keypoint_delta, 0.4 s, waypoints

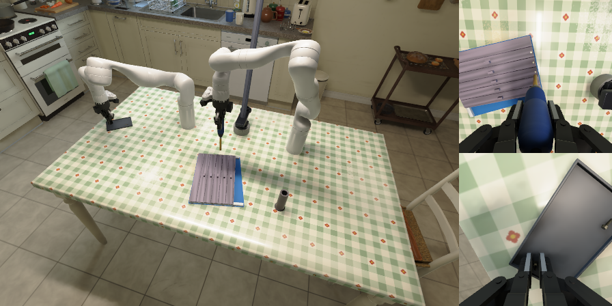R -698 916 1160, 0 100 0, 82 0 -57, 9. L -15 707 901, 1 100 0, 26 0 96, 33. Camera 1705, 3 71 70, 100 -4 0

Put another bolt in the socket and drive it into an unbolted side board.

R502499500504501498496501503 L500499500491500469508500531
